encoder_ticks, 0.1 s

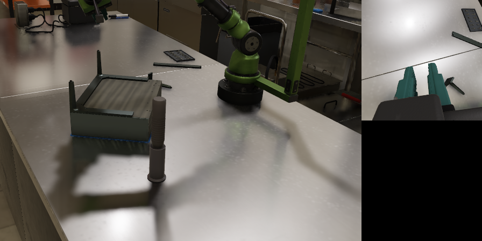R joints 14 45 -1 49 -89 127 30, 442 -268 271, -41 -61 -68, -90 18 39, 20. Camera 977 1098 604, -49 -75 -44, -85 52 5
2207,2561,2040,2610,1033,3489,2384,20

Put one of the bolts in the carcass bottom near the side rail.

2239,2551,2033,2628,1042,3472,2275,12
